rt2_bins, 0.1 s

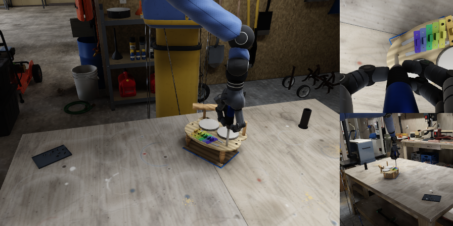R 800 224 189, -3 0 -100, -91 -41 3, 15, tips 0 -21 158, 15 18 160, -15 15 159. Base. Camera 1749 16 793, -87 -3 -50, -4 100 0

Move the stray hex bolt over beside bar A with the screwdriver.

0 128 129 132 128 128 128 254 128 128 128 128 128 128 128 128 128 128 128 128
